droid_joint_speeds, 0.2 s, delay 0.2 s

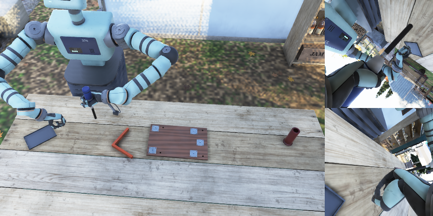R joints 70 48 -64 93 124 -69 -61, 490 -64 833, 24 14 -96, -53 85 -1, 0, tips 15 33 90, 16 43 91, 6 37 56. L joints 83 78 -83 113 2 43 -35, 488 86 1029, 62 -78 -6, 78 61 11, 0, tips 31 -55 86, 16 -30 60, 5 -28 60. Torso joints 204. Base. Camera 1201 517 1905, -63 -5 -77, -7 100 0

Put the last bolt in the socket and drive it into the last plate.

[-0.07, 0.05, -0.08, 0.43, -1.09, 0.60, 0.76, 1.00, 0.000, 0.000, 0.000, 0.000, 0.000, 0.000, 0.000, 0.000, 0.000, 0.00, 0.00, 0.00, 0.00, 0.00, 0.00, 0.00, 1.00, 0.006, 0.000, -0.005, 0.000, 0.000, 0.000, 0.000, 0.000, 0.000, 0.000, 0.000, 0.000, 0.00]
